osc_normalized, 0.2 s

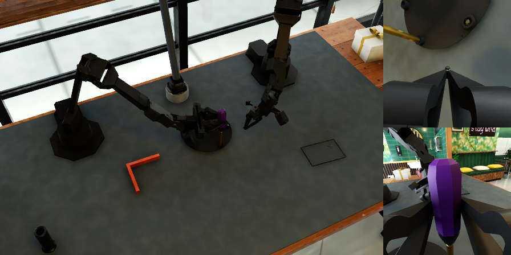R 342 35 162, 33 94 -12, 94 -33 1, 30. L 342 151 63, 2 -52 -85, -48 74 -46, 2. Camera 1222 -504 1310, -59 28 -76, 43 90 0

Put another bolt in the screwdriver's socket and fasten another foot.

[0.000, 0.000, -0.002, -0.005, -0.001, 0.000, 0.41, -0.076, -0.110, -0.010, -0.061, 0.233, 0.357, 1.00]
